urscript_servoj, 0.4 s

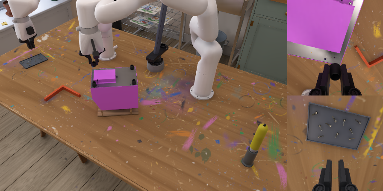R joints -46 2 0 131 2 48 43, 366 -638 132, 0 3 -100, -100 0 0, 10. L joints 39 15 14 95 -4 70 108, 406 -100 247, 0 0 -100, 81 -59 0, 17. Camera 1132 648 928, -63 -41 -66, -55 84 1
servoj([-0.8004, 0.0323, 0.0027, 2.2946, 0.0275, 0.8375, 0.7546]) # right
rq_move(227) # right
servoj([0.6741, 0.2668, 0.2511, 1.6594, -0.0683, 1.2193, 1.8815]) # left
rq_move(207) # left

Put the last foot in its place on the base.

servoj([-0.8084, 0.0748, -0.0106, 2.2871, 0.0022, 0.7810, 0.7507]) # right
servoj([0.6742, 0.2675, 0.2511, 1.6581, -0.0684, 1.2205, 1.8818]) # left
rq_move(255) # left
